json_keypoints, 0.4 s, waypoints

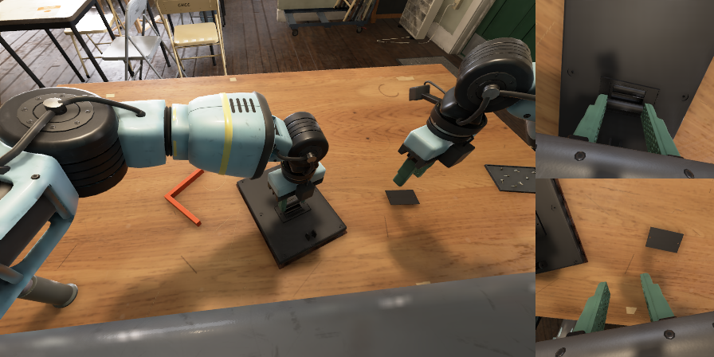R 427 -321 182, -1 0 -100, 35 -94 0, 40. L 455 -96 66, 0 0 -100, 36 -93 0, 44. Base. Head -6 54. Camera 184 -8 548, 58 -6 -81, -10 -99 0
{"right": {"points": [427.7, -321.0, 301.5, 416.2, -293.0, 181.6, 437.4, -349.1, 181.5]}, "left": {"points": [455.2, -96.4, 186.3, 466.8, -126.4, 66.4, 443.8, -66.6, 66.3]}, "base": [0.0, 0.0, 0.000], "head": [-0.105, 0.944]}

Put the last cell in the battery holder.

{"right": {"points": [427.2, -320.2, 301.8, 416.1, -292.6, 181.8, 437.3, -348.8, 181.9]}, "left": {"points": [455.7, -96.8, 177.9, 465.5, -121.9, 57.9, 445.8, -71.6, 57.9]}}
